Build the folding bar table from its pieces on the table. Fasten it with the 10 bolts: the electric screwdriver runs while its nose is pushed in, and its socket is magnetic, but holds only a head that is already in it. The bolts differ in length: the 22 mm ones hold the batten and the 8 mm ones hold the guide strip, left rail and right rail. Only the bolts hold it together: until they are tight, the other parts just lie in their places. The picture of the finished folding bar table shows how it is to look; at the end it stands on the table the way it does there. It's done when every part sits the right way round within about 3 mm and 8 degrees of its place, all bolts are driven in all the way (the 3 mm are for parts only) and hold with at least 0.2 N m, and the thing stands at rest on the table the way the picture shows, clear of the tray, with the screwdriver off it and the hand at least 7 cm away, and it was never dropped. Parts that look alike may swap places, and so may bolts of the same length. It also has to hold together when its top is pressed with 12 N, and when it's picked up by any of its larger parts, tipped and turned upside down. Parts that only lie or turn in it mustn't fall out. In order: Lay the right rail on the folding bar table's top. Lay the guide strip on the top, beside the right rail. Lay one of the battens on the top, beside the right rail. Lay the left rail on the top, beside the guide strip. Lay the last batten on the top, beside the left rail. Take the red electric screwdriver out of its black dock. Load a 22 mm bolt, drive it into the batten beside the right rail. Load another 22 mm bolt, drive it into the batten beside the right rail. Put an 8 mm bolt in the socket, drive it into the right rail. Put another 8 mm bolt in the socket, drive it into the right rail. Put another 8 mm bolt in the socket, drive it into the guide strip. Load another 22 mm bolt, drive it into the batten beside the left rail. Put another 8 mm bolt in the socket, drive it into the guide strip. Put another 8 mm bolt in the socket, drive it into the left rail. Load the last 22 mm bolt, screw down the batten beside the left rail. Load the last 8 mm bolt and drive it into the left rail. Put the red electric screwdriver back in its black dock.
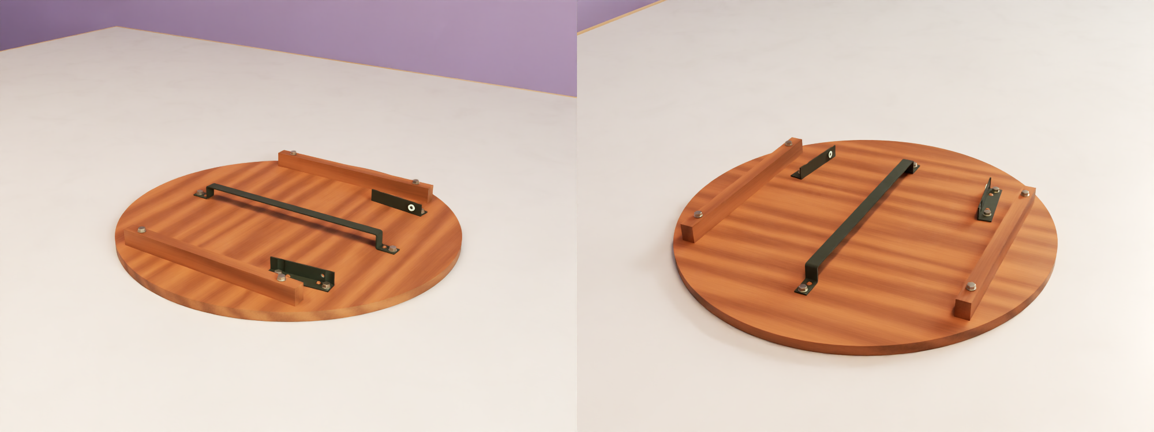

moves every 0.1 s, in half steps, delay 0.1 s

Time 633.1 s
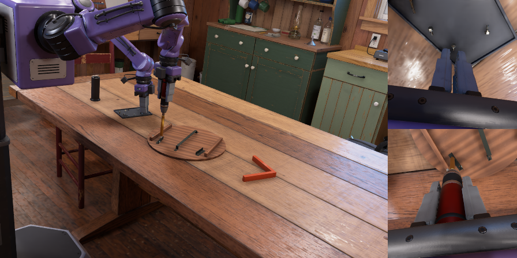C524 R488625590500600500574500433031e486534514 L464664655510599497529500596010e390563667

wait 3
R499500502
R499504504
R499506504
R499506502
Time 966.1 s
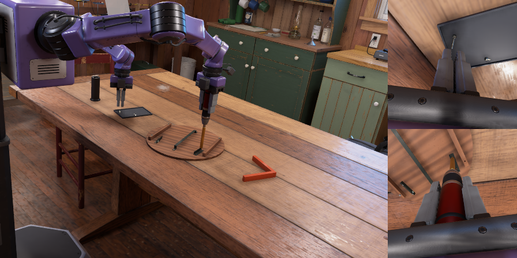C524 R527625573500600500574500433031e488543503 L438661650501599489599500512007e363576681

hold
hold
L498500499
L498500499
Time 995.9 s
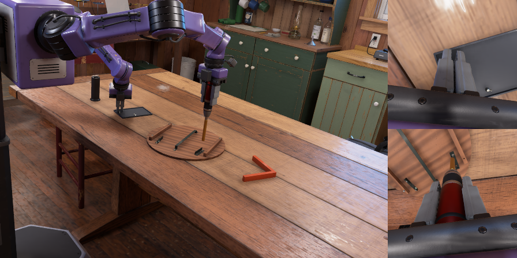C524 R528618573501600500574500433031e487541502 L437665657495594534599500515006e376573676

L519494506
L515504504
L510512503
hold
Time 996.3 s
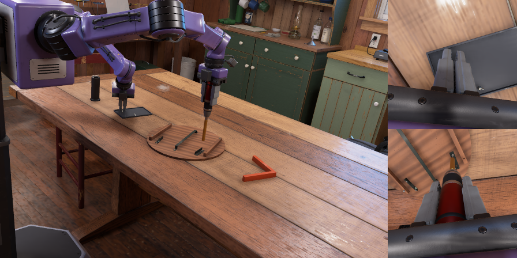C524 R528618573501600500574500433031e487541502 L440665658495594534599500515006e378573675

L500506500500500500503
hold
hold
hold
hold
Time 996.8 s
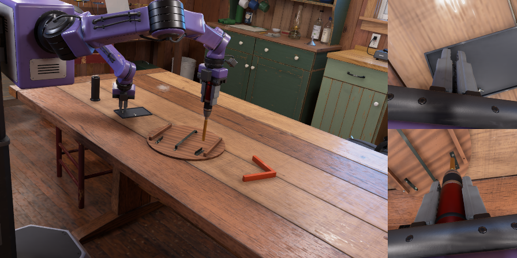C524 R528618573501600500574500433031e487541502 L440666658495594534599500515009e378573675

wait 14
L500494500498500499500
L501484498496500499500e490498507
L502482494487500496500
L501488490476500495500
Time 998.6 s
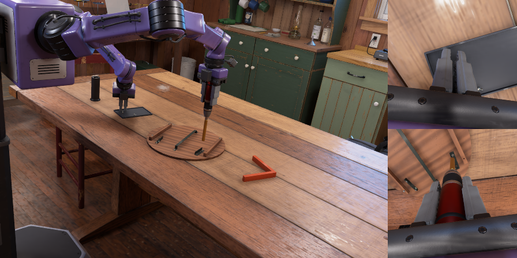C524 R528618573501600500574500433031e487541502 L440664658496595531599500515009e376573676

L500496485464500494500
L501500484458500494500
L501502482454500495500
L503500482454500493500
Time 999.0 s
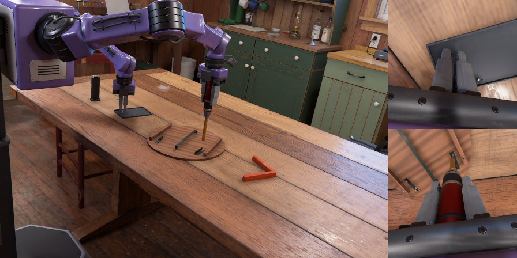C524 R528618573501600500574500433031e487541502 L440663655499600509599500515009e370574679

L503500482456500493500e460524509
L503498484462500493500
L501500488470500495500
L499500489476500495500
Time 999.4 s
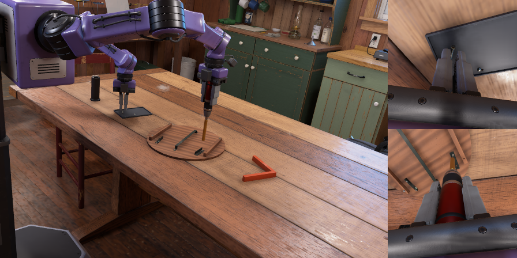C524 R528618573501600500574500433031e487540502 L441663652502599486599500515009e364578680

L500500494
L499498496492500498500
L501500498
hold
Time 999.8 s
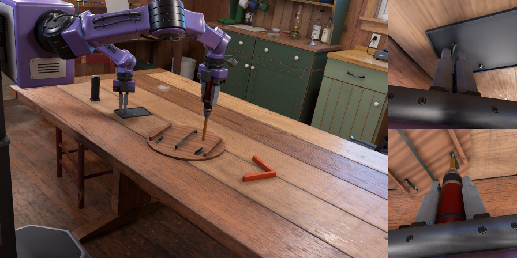C524 R528618573501600500574500433031e487540502 L441663651503598480599500515009e363579680

L500500500
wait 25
L498504499
L498510499500498500500
L497516497
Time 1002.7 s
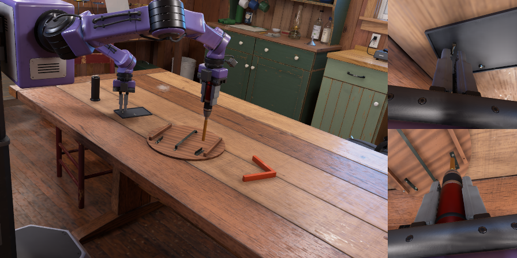C524 R528618573501600500574500433031e487540502 L441664651503598480599500516009e363579680

L499516498499498502500
hold
L500506500
hold
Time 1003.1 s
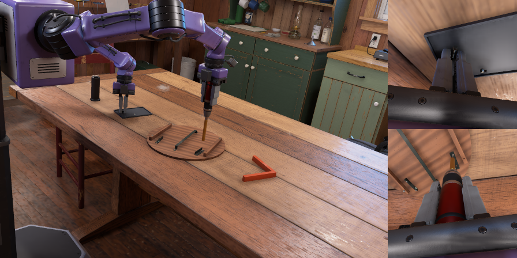C524 R528618573501600500574500433031e487540502 L441666651503598479599501516009e364580680

hold
hold
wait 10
L498502499500500500497
hold
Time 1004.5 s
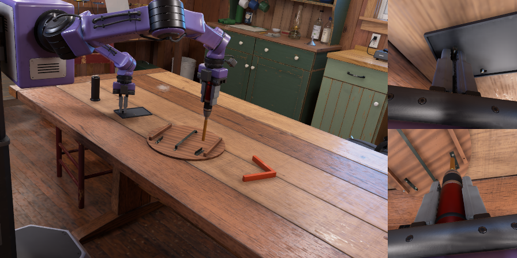C524 R528618573501600500574500433031e487540502 L441666651503598479599501516003e364580680

hold
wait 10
L498502501500500500497
hold
hold
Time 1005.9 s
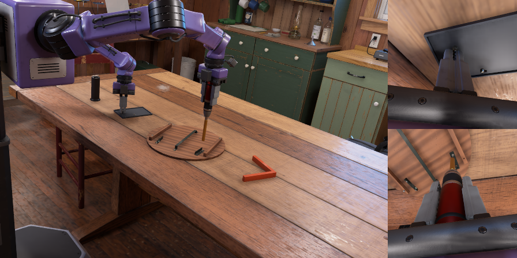C524 R528618573501600500574500433031e487540502 L441666651503598480599500516002e363580680

L500502500500500500505
hold
hold
hold
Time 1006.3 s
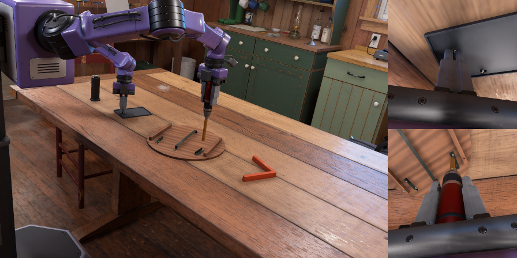C524 R528618573501600500574500433031e487540502 L441666651503598480599501516002e364580680

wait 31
R490492507 L500486500500498500500
R475484520498502499500 L501462498498496499500e492488506
R452474536498504499500 L506450493493482504500
R432464549500506500500 L510456488485460510500
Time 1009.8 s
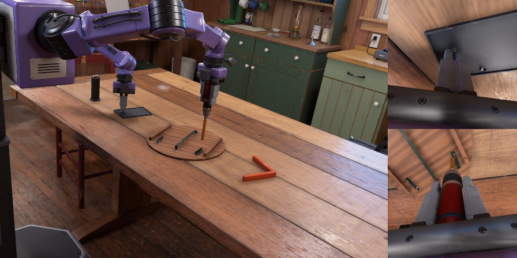C524 R525617575501600500574499432031e486539504 L441663651503598479598501518002e362578681

R418460559500508500500 L516470482477440516500
R411458564500508500500e489466530 L519482478471430521500e511500497
R410460565500508500500 L523486478470428523500
R408462567499508502500 L523488478470428525500
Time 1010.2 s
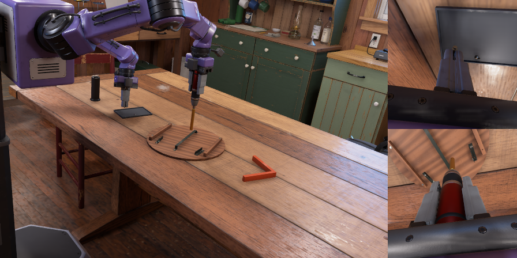C524 R512610585501600500570499429031e485533509 L444658648503594467586514549002e365577680

R407466569499510502500 L521488479469428526500
R405470570500510500500 L521488479468428530500e510508495
R404476572500510500500 L521488479468430532500
R407484571500508500500 L521490477469432535500
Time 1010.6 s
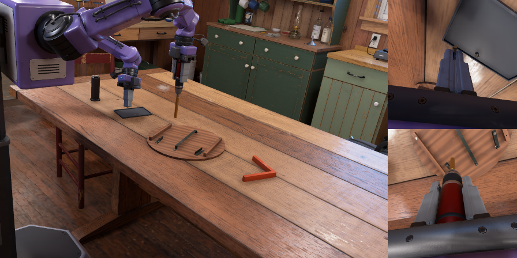C524 R496605597501600499566499425031e482526519 L448656644505588453554537575002e367578679

R407490571502508501500 L521490477468436539500
R407496569502510501500e478482569 L523490478467436540500
R410500565502508501500 L523488480467438542500
R418502559500508500500 L523490480468440545500
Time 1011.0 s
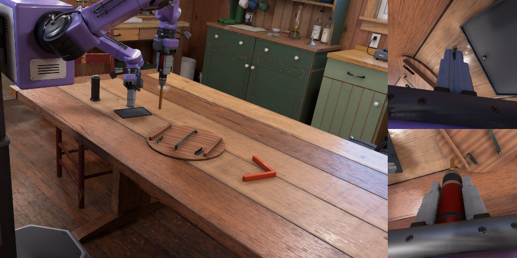C524 R480603609501600500562499422031e478522531 L452654641507579439512560579002e370579678

R434500549500506500500 L523492480467442549500e521516485
R450500537 L523494478467444551500
R469500522 L523494478466446553500
R485500510502502501500 L525496478465448554500
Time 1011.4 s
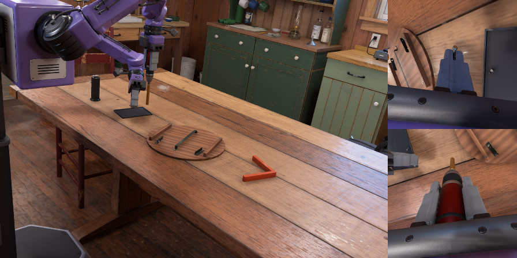C524 R469604617501600499560499420031e474520539 L455653637509568427467571562002e374581675

L525496480467452557500
L523496480467454557500
L521496479466456559500
L521494479466458561500e525528472
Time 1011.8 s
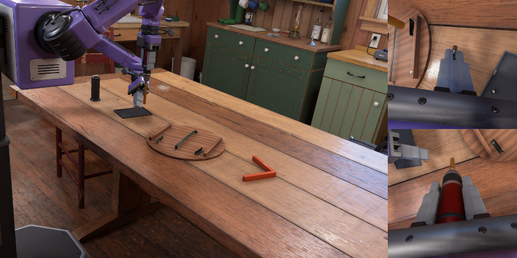C524 R467604618501600500559500419031e474520539 L459652634510556418430563533002e380584671

L520496481465462563500
R500498500 L522496481465464565500
L523498480465466565500
L523498480465470565500
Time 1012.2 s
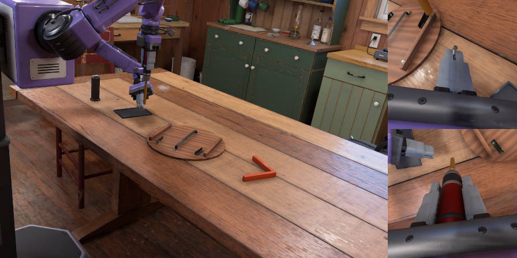C524 R467604618501600500559500419031e474520539 L463652630512542410406535504002e385589665

L520494473469474558500
L517486463477482543500
L514480458486488527500
L510478459
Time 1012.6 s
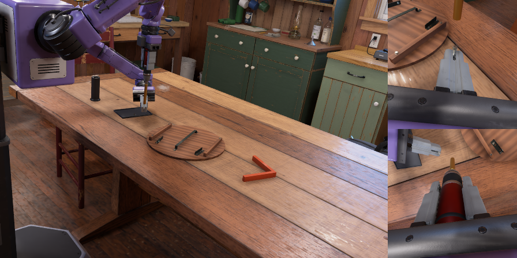C524 R468604618500600500559500419031e474520539 L466650625514530405401503487002e388592660

L505482468
hold
hold
hold
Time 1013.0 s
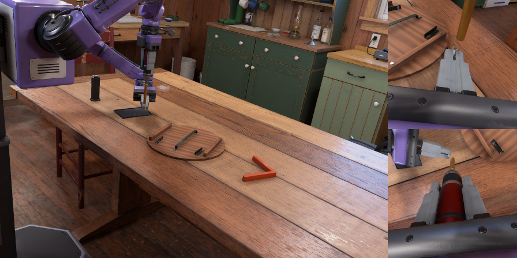C524 R468604618501600500559500419031e474520539 L467648621514528405401499485002e388590662

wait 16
R500498500500496500500
R500496500500494500500
R500496500500494500500
hold
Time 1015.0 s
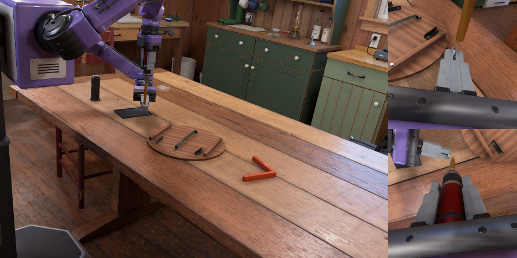C524 R468604618501600500561500421031e474520539 L467648621514528405401500485002e388590662

hold
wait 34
L499500496
L498498491
L498498487
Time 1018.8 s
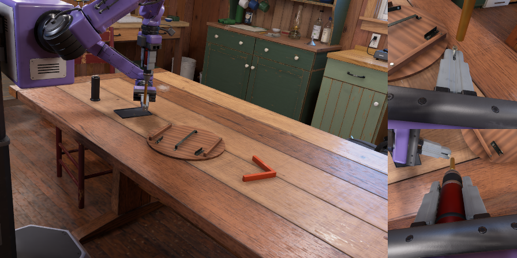C524 R468604618500600500562500421031e474520539 L467648620514528405401499485002e388590662

L496496486
L495496488
L496494493
L497494495
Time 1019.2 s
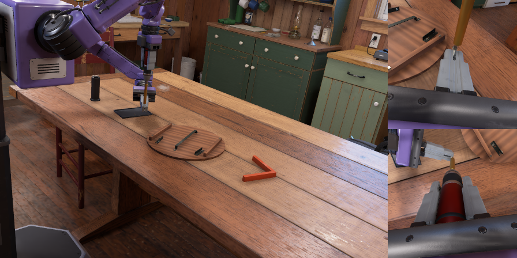C524 R468604618500600500562500421031e474520539 L467647618514528405401500485002e387589663

hold
L500496500
L500496500
hold
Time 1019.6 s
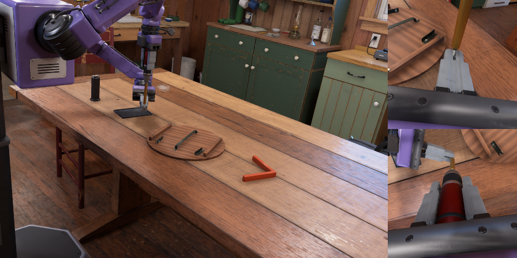C524 R468604618500600500562500421031e474520539 L467646618514528405401499485002e387589664

L498496499
R498498499500498500500
R498498499500494500500
R498498499500492500500 L501498498
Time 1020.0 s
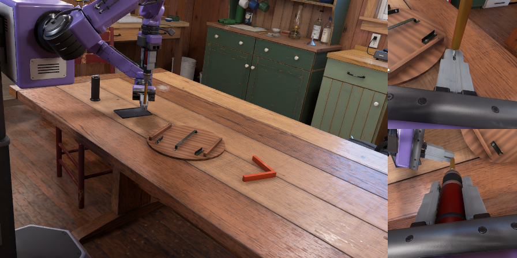C524 R468604618501600500562500422031e474520539 L467646618514528405401499485002e386588664

R500496500500490500500 L501498498
R500496500500492500500
hold
L498500499
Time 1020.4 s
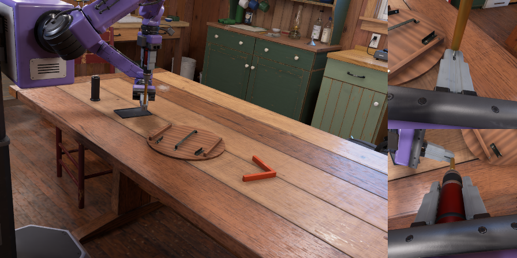C524 R468604618501600500566499425031e474521539 L467645618514528405401499485002e386588664

hold
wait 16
L500498500
hold
hold
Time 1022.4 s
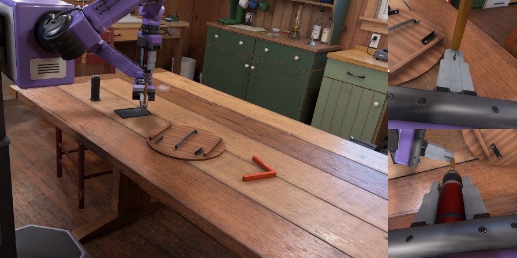C524 R468604618501600500566499425031e474521539 L467645618514528405401499485002e386588664

L498500499500500500514
L498500499500500500508
hold
hold
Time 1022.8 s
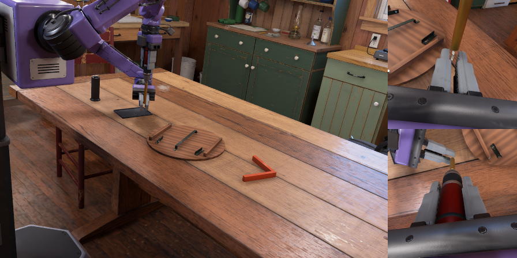C524 R468604618501600500566499425031e475521539 L466645618514528405401499485010e386588664

hold
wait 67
L499502512
L497506532
L492512550509504492500
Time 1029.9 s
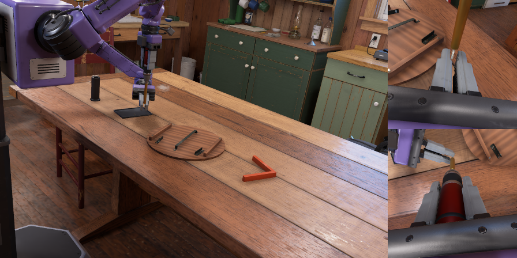C524 R468604618501600500566499425031e475521539 L466646620514528405401499485010e386588664

L489516553521510479500e493496508
R509498492 L488516549533516466500
R525494478500498500500 L489514536541522458500
R547492460 L491510531546524455500
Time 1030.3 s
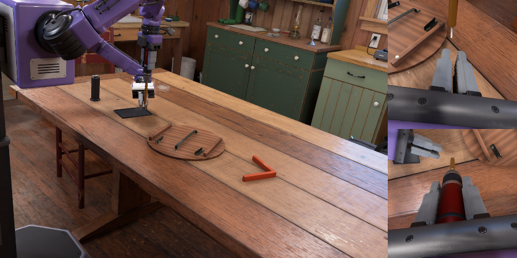C524 R469604617501600500567499425031e475521538 L465649628513541410402517494010e385586666

R567488442500496500500e525512436 L491510524549528454500
R581488430 L491510524549530454500
R589492422500496500500 L491510524548534456500
R592494421500496500500 L490510526550536458500
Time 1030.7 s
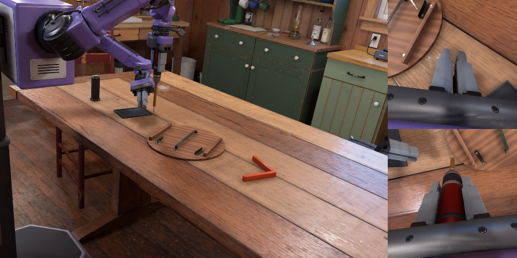C524 R482602606501600500568500427031e479523525 L463650632512562422411542519010e382578671

R591498422498494499500 L490508526549538460500e487462517
R593500425 L491508524548542464500
R593506425498496499500e515534434 L491506524547544466500
R593512425500496500500 L491508524548546470500
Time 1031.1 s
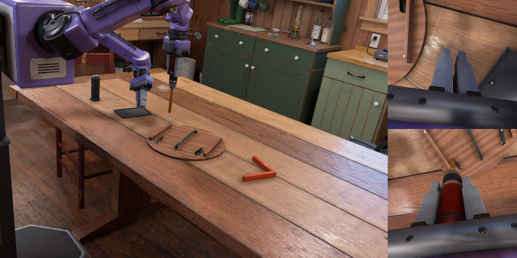C524 R498602593501600500570499429031e482527513 L462652637511579440430550552010e380572674

R593518423500494500500 L493508525548548472500
R593520425 L493506525549550475500
R590526426500496500500 L492506527548550479500
R588530428500496500500 L490504528547552482500
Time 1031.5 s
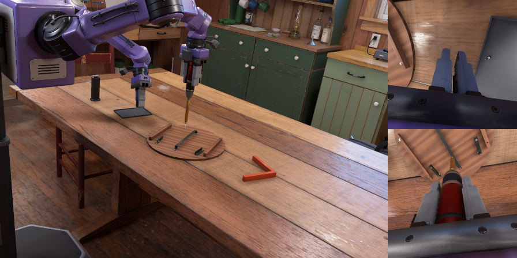C524 R514606580500600500572500431031e484534504 L460653641511592461457539581010e380565674

R588532428500496500500 L490504528548554485500e510466493
R582534432500496500500 L490504526547554489500
R571536442500496500500 L490504526546554491500
R550538456 L491514524542548493500
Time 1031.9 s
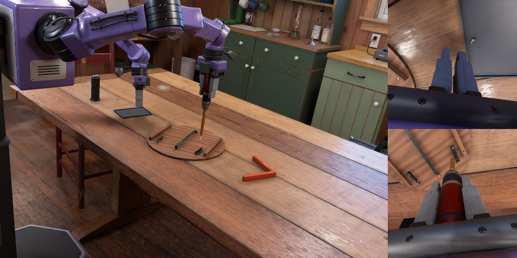C524 R528612569500600500574500432031e485540498 L459654646509598485489516598010e382559673

R526536474 L494532519533538495500
R509528490 L494548513521526498500e518516489
R501516498 L498552508
L499540504
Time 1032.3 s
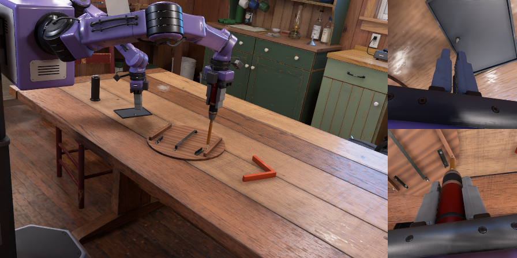C524 R532618565500600500574500433031e486542498 L458661649510600498507501600010e385560671

R498500501 L500524500502500499500
hold
hold
hold
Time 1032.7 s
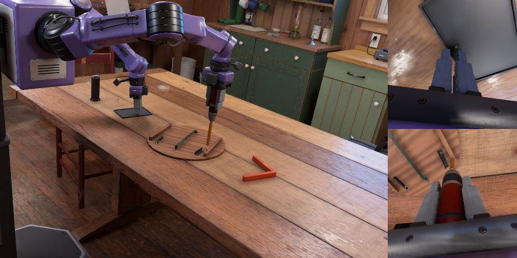C524 R532618566500600500574500433031e486542498 L458664648510599499508500600010e386562670

hold
hold
hold
hold
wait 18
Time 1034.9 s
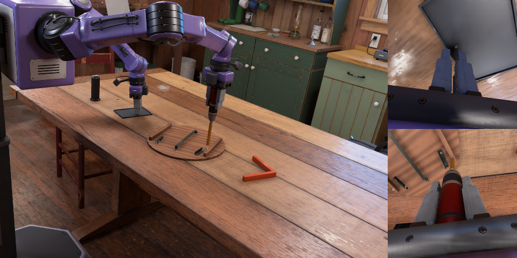C524 R532618566500600500574500433031e486542498 L458664649510599499507500600010e386562670

hold
hold
hold
hold
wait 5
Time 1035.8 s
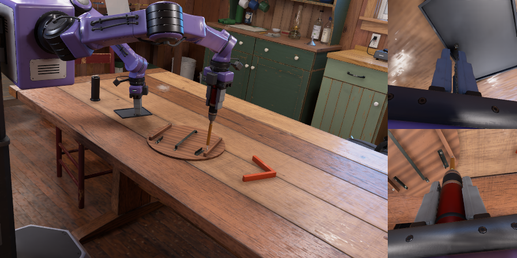C524 R532618566500600500574500433031e486542498 L458664649510599499507500600010e386562670

hold
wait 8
R500502500
R500504500
R499506502
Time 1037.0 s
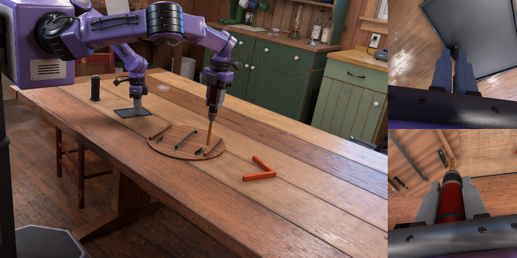C524 R532618566500600500574500433031e486543498 L458664649510599499507500600010e386562670

R499504502
R499504502
R498502499
hold
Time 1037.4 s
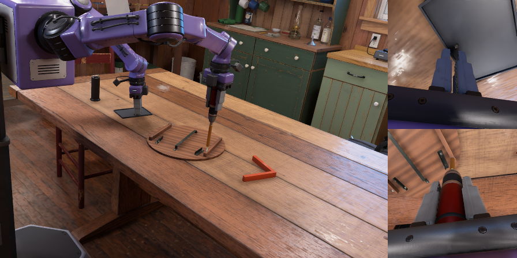C524 R532620566500600500574500433031e486543499 L458664649510599499507500600010e386562670

hold
hold
hold
hold
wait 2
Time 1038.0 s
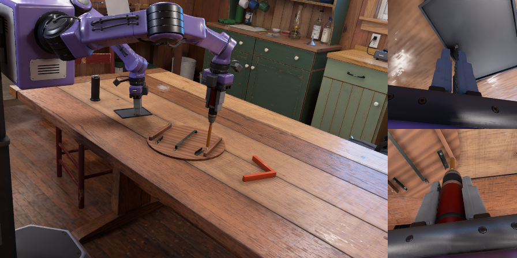C524 R532620566500600500574500433031e486543498 L458664649510599499507500600010e386562670

hold
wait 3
R500500500
R499504502
R499508502
